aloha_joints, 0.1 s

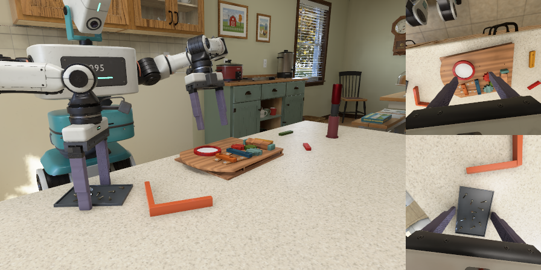R joints 93 35 -95 102 -89 86 17, 450 -134 12, 0 0 -100, 77 -64 0, 108. L joints 129 64 -118 127 -85 79 -120, 416 265 109, 26 0 -97, 0 100 0, 94. Torso joints 215. Base. Camera 1036 -296 283, -74 62 -25, 64 76 -2
[2.250, 1.112, -2.053, 2.209, -1.487, 1.378, -2.096, 0.73, 1.616, 0.613, -1.658, 1.787, -1.548, 1.501, 0.289, 0.84, 0.215, 0.000, 0.000, 0.000]

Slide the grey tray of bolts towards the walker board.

[2.250, 1.112, -2.052, 2.209, -1.487, 1.379, -2.096, 0.73, 1.622, 0.614, -1.654, 1.792, -1.542, 1.508, 0.292, 0.84, 0.215, 0.000, 0.000, 0.000]
